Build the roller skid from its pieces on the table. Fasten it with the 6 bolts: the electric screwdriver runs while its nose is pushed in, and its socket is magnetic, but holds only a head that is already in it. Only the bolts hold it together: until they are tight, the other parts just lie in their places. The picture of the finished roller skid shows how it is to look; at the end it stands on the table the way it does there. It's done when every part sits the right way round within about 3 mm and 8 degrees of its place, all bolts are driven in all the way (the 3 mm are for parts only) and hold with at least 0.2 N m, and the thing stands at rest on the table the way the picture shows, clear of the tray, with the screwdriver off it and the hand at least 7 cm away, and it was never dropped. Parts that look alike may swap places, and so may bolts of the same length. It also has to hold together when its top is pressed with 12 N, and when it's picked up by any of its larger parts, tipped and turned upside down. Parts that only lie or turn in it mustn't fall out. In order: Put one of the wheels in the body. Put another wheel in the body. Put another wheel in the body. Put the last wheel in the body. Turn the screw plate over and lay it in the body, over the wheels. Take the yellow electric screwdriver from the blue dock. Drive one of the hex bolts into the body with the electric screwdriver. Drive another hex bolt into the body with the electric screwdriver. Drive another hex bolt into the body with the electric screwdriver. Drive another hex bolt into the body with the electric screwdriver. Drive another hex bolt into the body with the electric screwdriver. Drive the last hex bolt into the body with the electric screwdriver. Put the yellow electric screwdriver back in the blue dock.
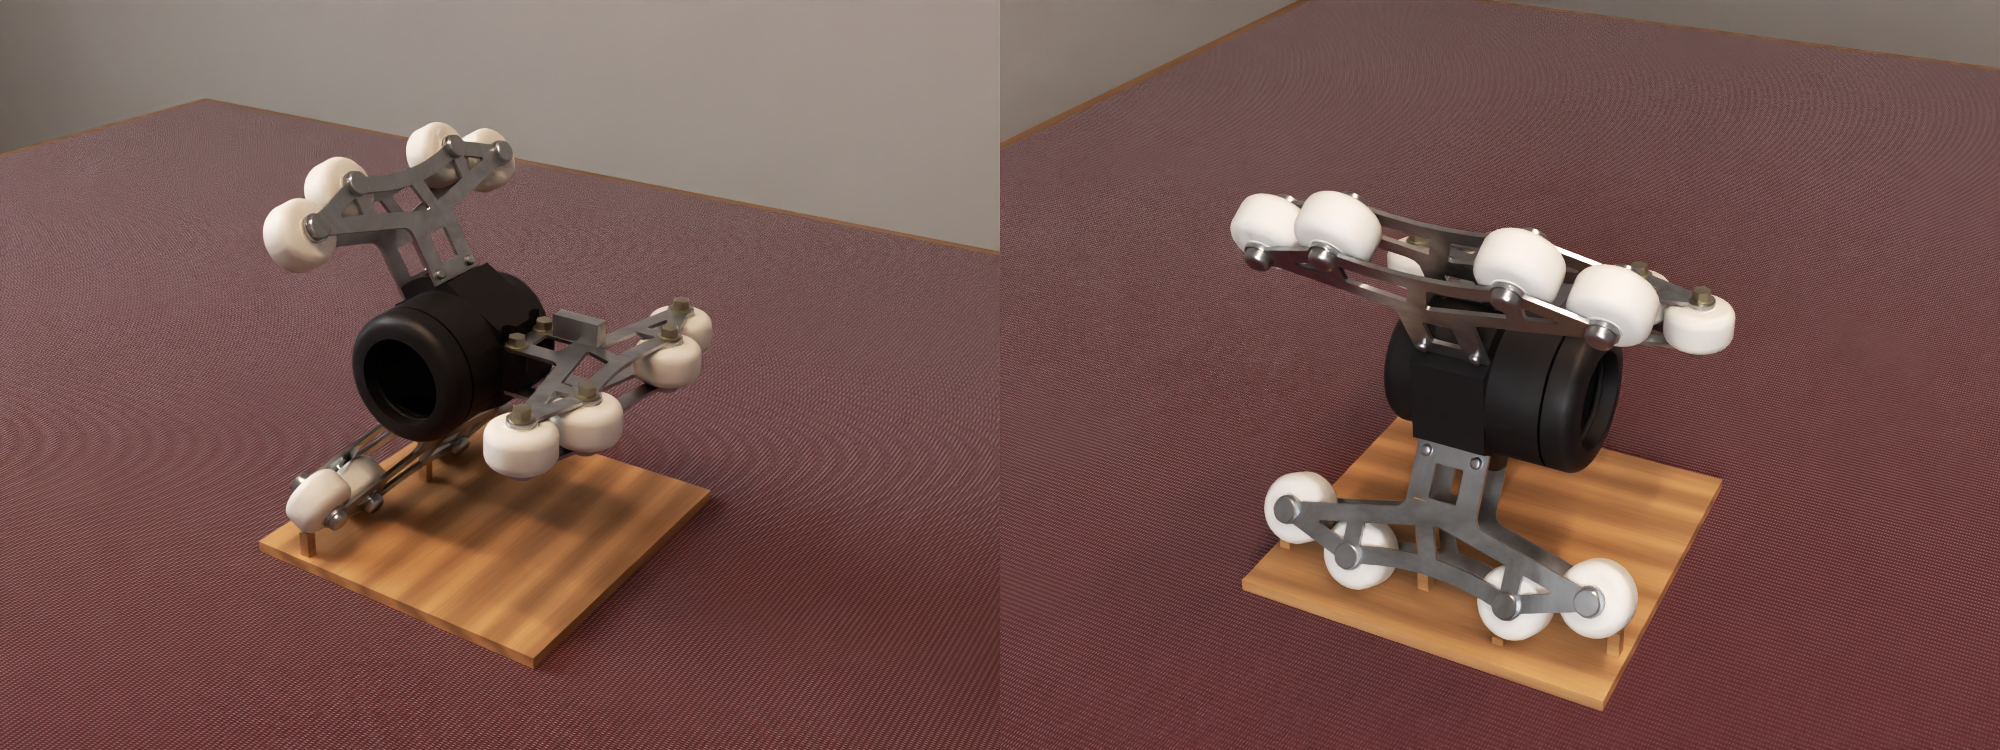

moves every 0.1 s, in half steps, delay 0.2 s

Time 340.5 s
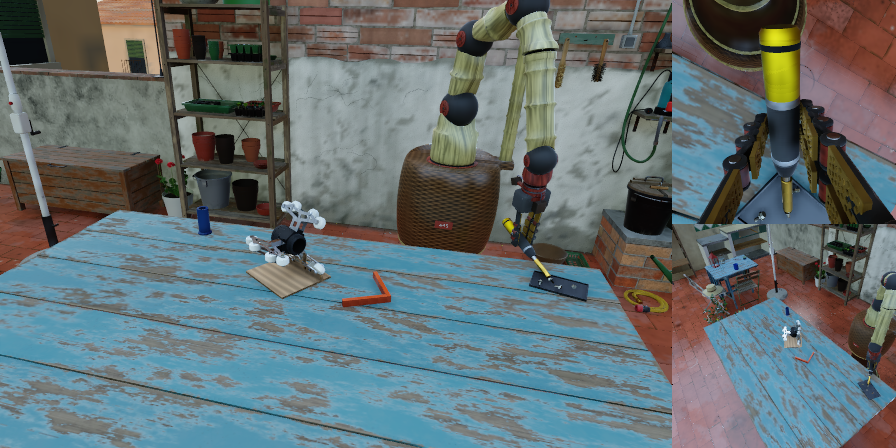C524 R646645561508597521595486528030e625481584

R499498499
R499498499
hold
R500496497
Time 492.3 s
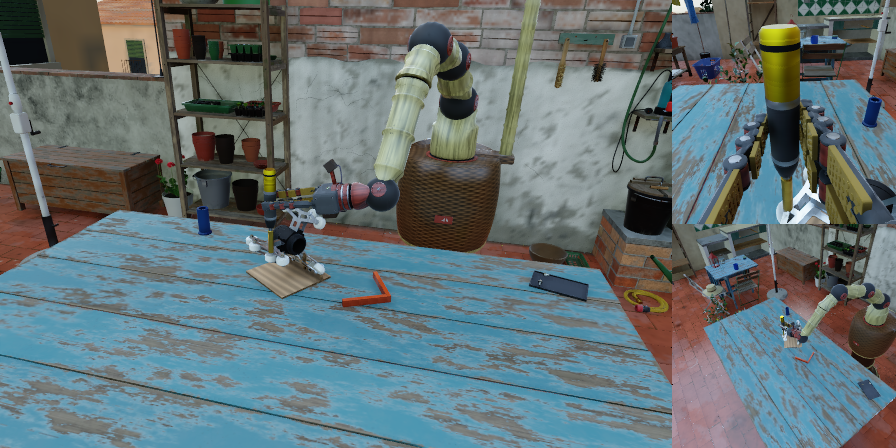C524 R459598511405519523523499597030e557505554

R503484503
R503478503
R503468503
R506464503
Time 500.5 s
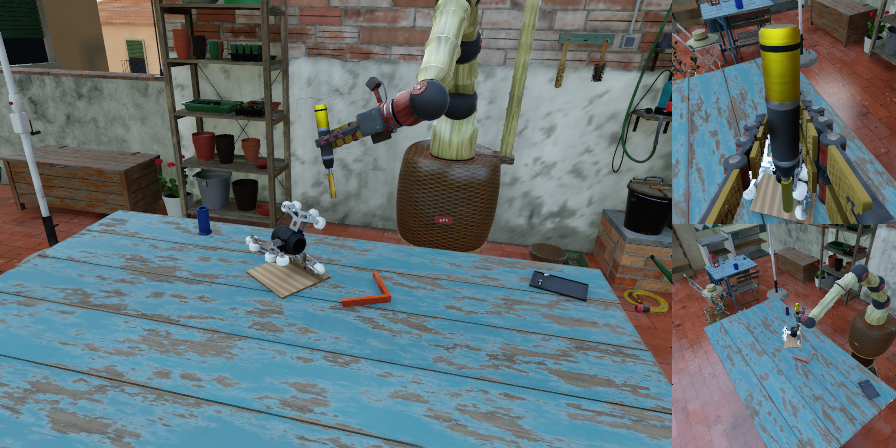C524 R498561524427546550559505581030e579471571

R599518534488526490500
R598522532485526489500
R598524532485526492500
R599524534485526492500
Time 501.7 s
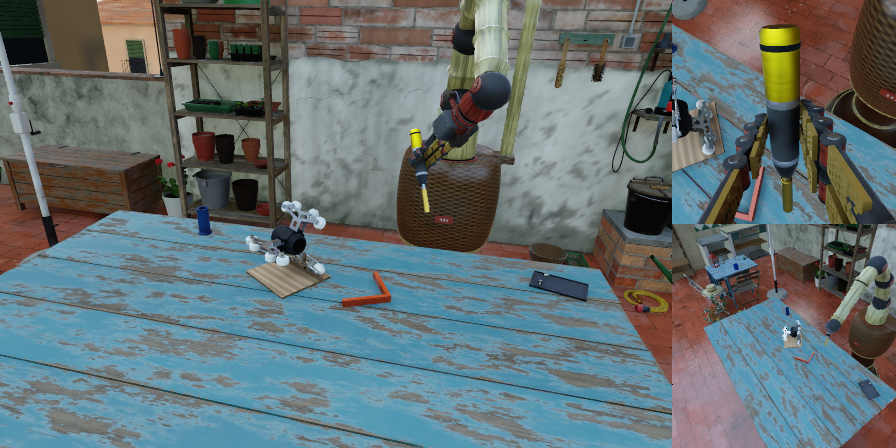C524 R562579543465574557592514537030e596461583

R594536525486522497500
R592536524487520498500
R593538521487520498500
R593538521487520498500
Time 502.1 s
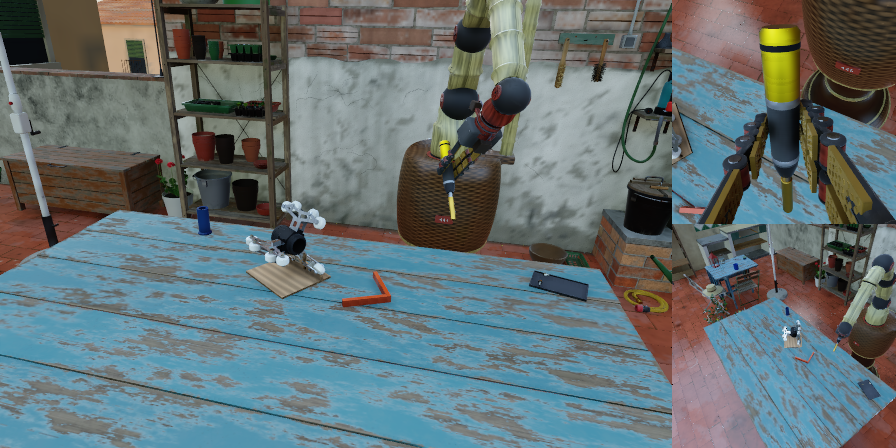C524 R583588549474580553596516522030e603459586

R593538521486520499500
R594538519487520501500
R594540519487520501500
R594544519487518501500
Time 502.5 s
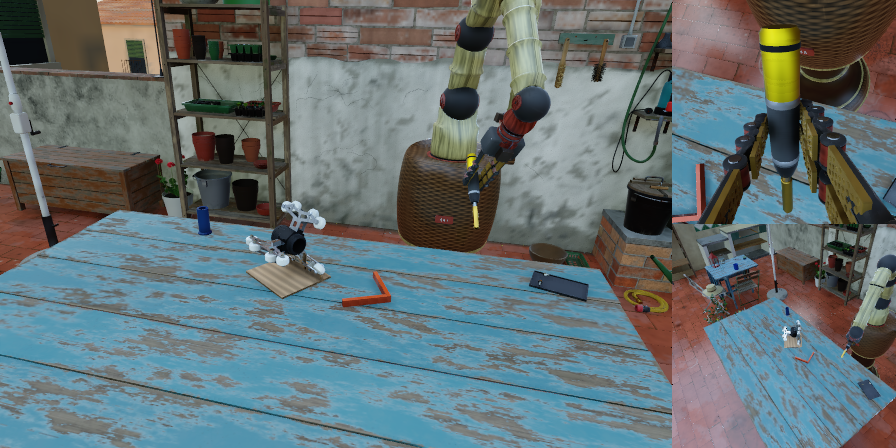C524 R604597552481586548598518507030e610460588

R591544519489518500500e540510485
R591542519489518500500
R591542517489518502500
R593544518489518502500
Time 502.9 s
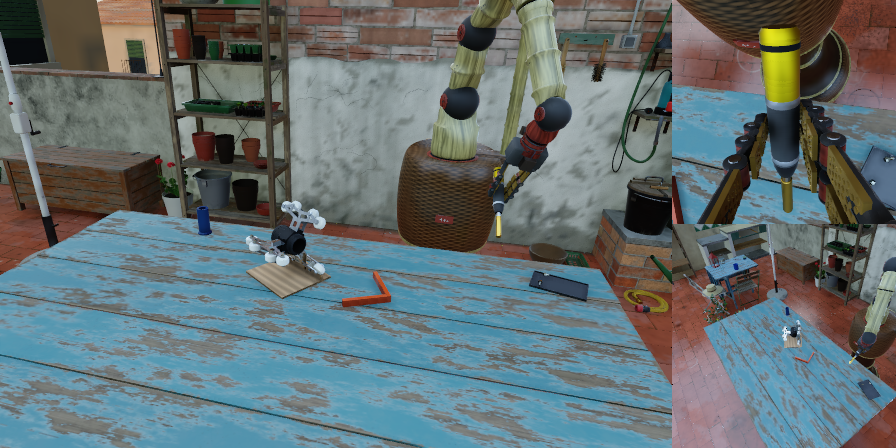C524 R624607555485589542598520492030e619461586

R593546515489518502500
R589546511490516501500
R587550509490516501500
R585552509490516504500
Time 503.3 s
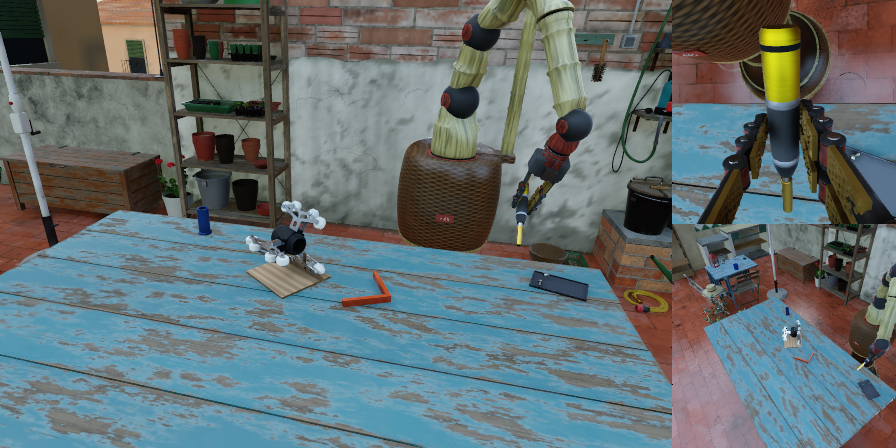C524 R645617558487592536595522479030e630466584

R585554509490518504500
R579554509490518504500
R566554507490516504500
R548550505490514504500
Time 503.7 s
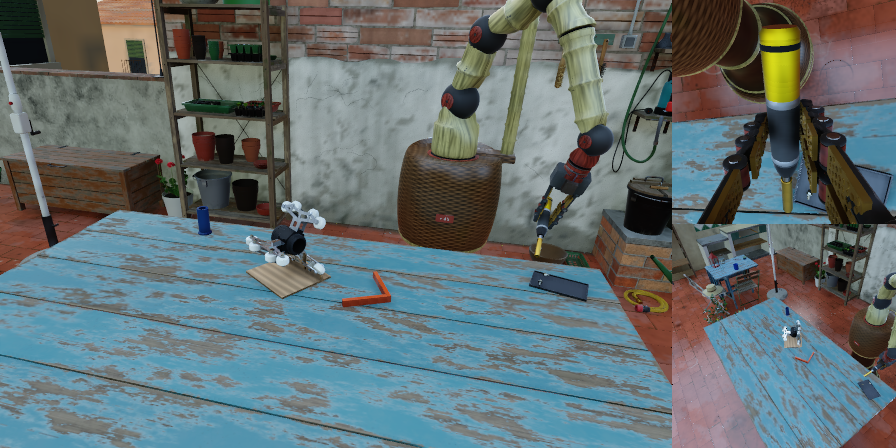C524 R664629559487594531591523466030e643474582

R525536504493510501500
R508522503
R500512503
R497508503500502500500
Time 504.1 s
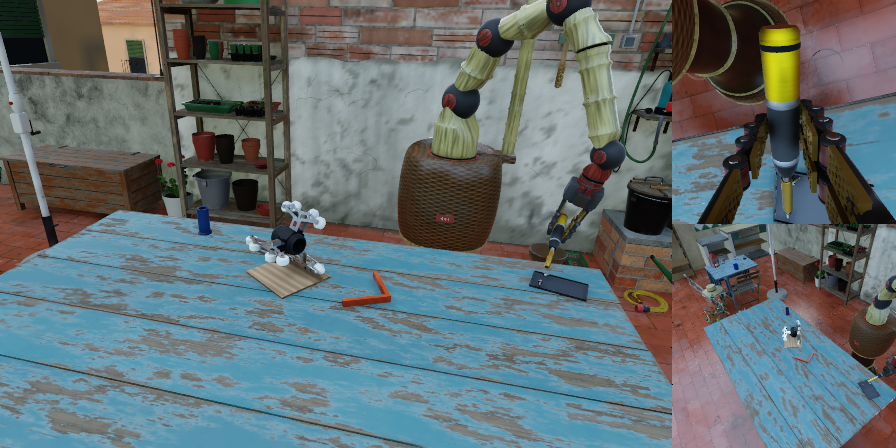C524 R673639559487596527587524457030e650480580

R499504501
R500502503
hold
hold
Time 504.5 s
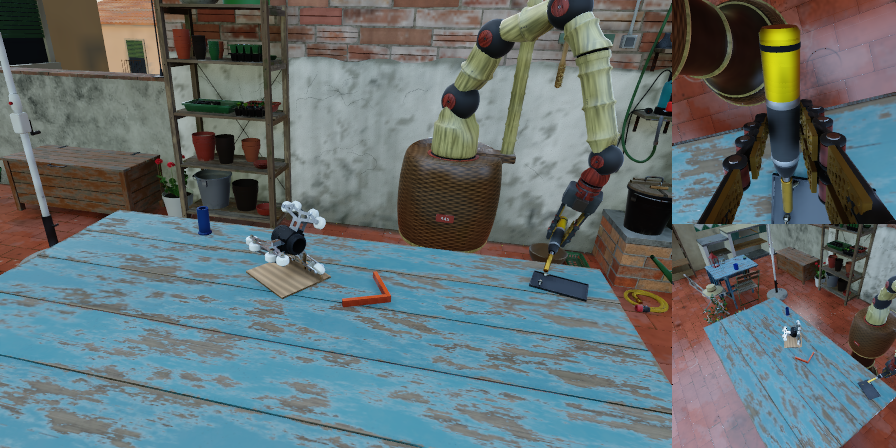C524 R673642559488596527587523457030e651482579

hold
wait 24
R497496500
R494498497
R490500495
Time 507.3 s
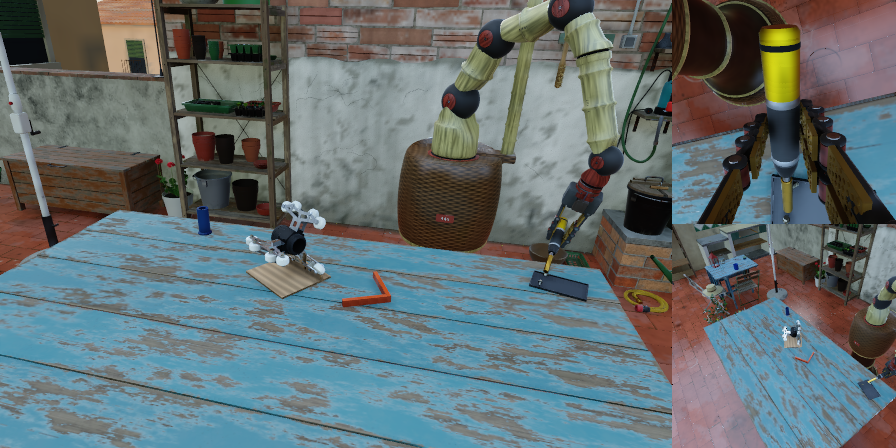C524 R673642559488596527587523457030e651482578

R490500495
R490500495
R490500495
R489502494
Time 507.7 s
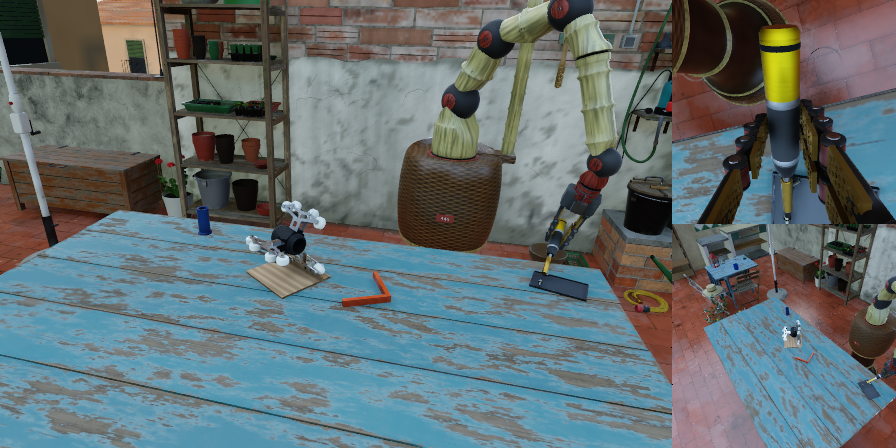C524 R671643558488596527587523456030e650483577

R489502494
R490502493
R490500493
R492498494
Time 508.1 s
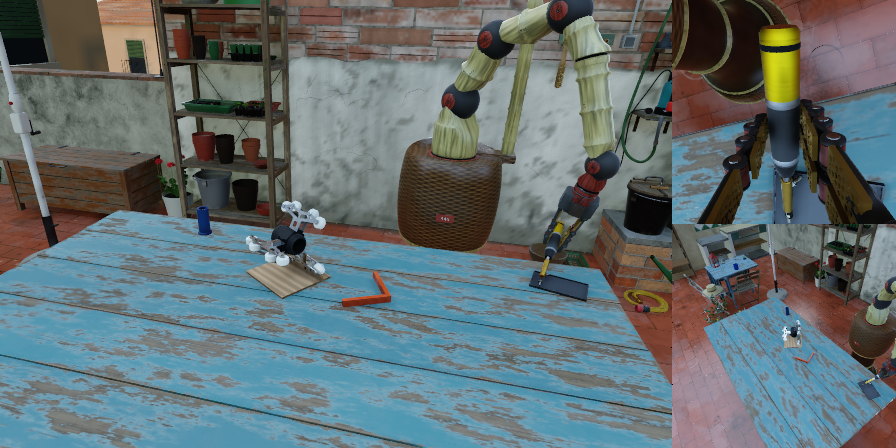C524 R669645556488595527587523457030e649484575

R494498497
R497498497
R496500496
hold
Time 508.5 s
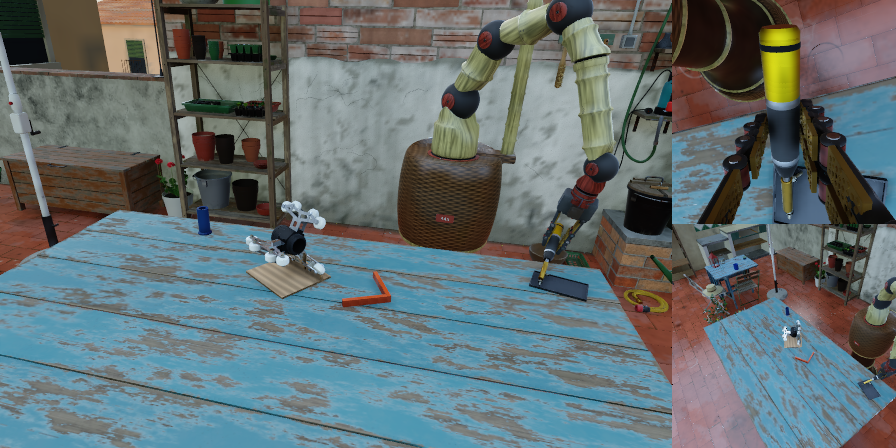C524 R668646554488596527587523457030e648485574

R496498498
R496496498
R496496498
R499496499
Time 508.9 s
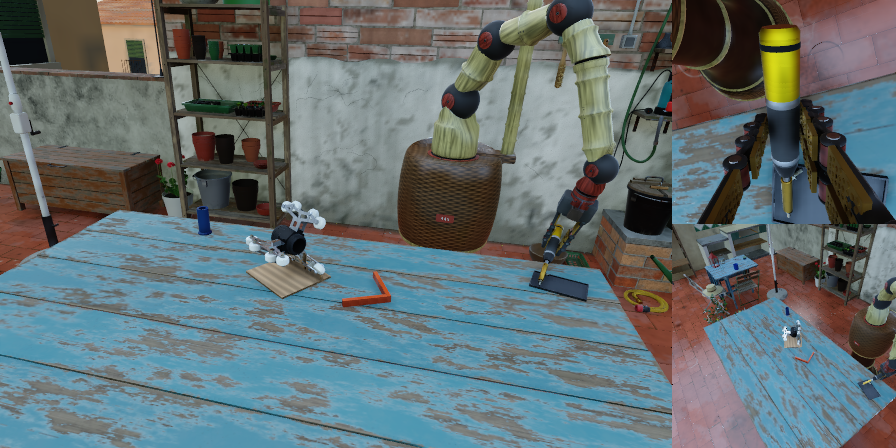C524 R668646553488596527587523457030e648486573

R499498499
R496498498
hold
R497492500
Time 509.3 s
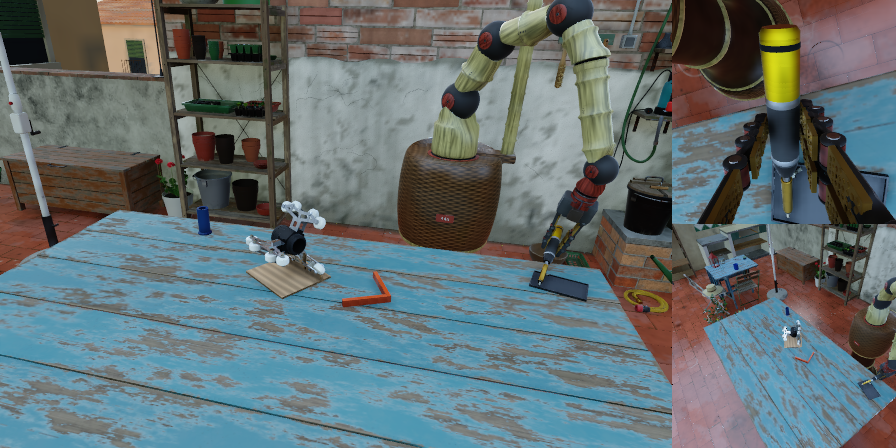C524 R667647553488596527587524457030e648486573

R500492500
R499492499
R499496499
R497496500
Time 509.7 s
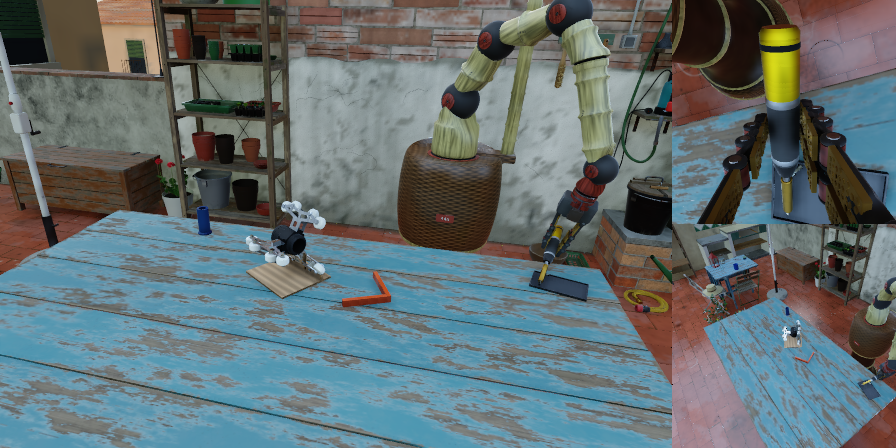C524 R667646552488596527587523457030e648486573

R496498498
hold
R497498500
R497498500
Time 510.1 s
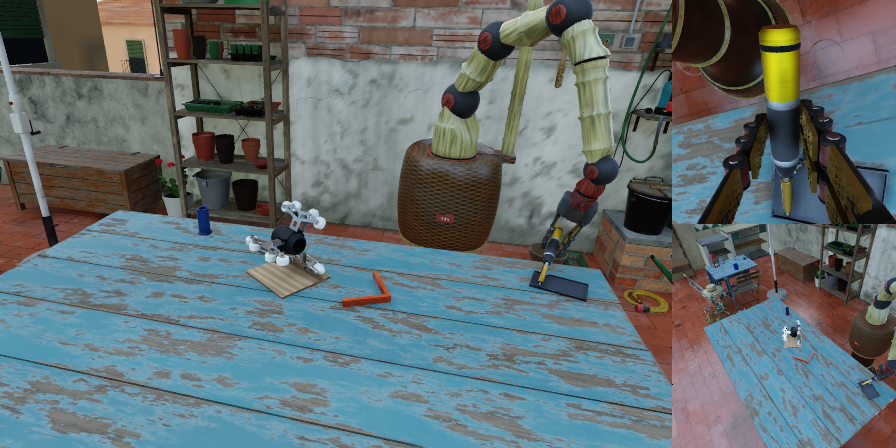C524 R667647551487596527587524456030e648486572

R496498498
hold
R497496500
R499492501
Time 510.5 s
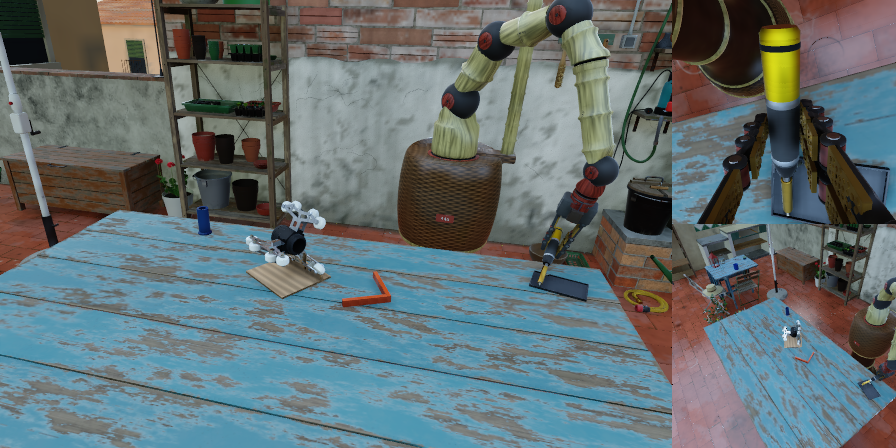C524 R666647551487596526587524456030e648487572

R499486501
R497478503
R497472503
R500472503
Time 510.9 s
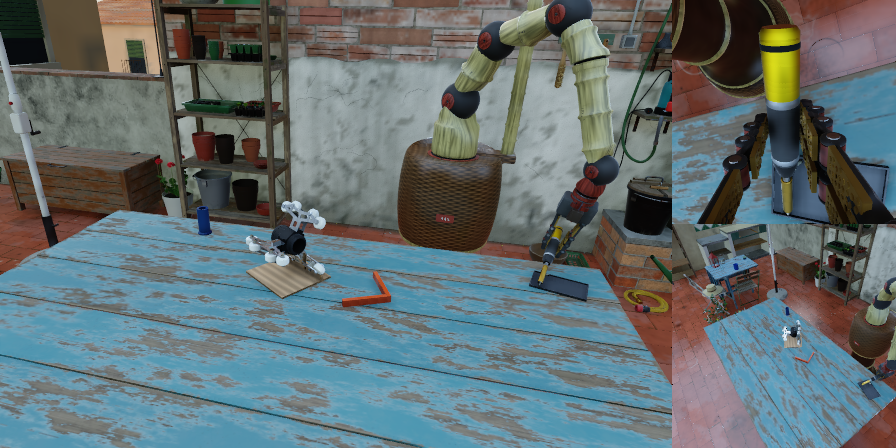C524 R666645551488596527587523456030e647485572

R500478503
R499486501
R499492501
hold
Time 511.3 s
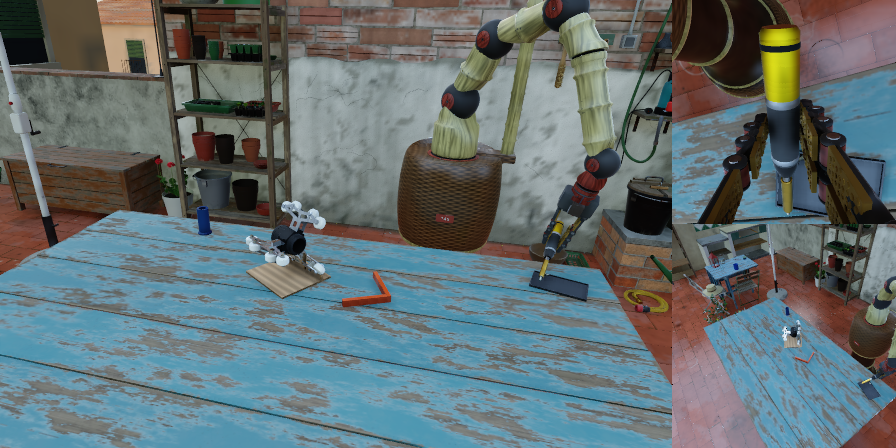C524 R666642551488596527587523456030e646483574

hold
hold
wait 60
R497488503500498500500
R493478504501496499500
